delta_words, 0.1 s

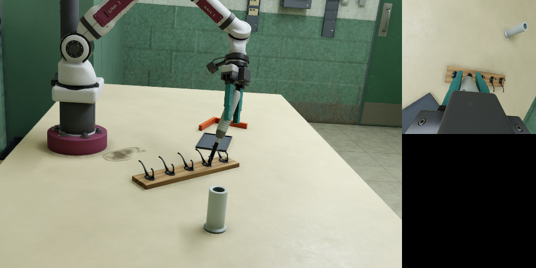R 111 347 1245, -3 88 -47, -67 -37 -65, 30. Camera 1252, 2 31 95, 100 -8 0

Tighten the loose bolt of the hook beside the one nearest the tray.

R right 7 away 4 tipnear 2 tipleft 2 close 30
